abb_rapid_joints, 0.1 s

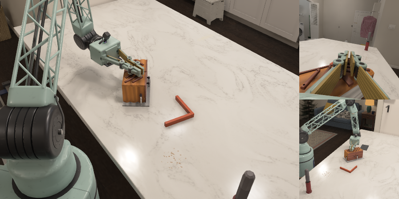R joints -15 55 112 -49 94 -9, 557 -120 136, -45 -89 -8, -89 45 0, 6. Torso joints 11. Base. Camera -384 -426 822, 73 20 -65, 26 -97 0
MoveAbsJ [-14.7,55.1,112.5,-48.8,93.9,-9.4], vmax, fine, tool0;
g_MoveTo 6.2;
Set_torso [11.5];
Set_base [0.0,0.0,0.0];

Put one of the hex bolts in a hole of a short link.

MoveAbsJ [-14.7,55.3,112.5,-48.8,93.8,-9.3], vmax, fine, tool0;
g_MoveTo 5.2;
Set_base [-0.1,-0.1,0.0];
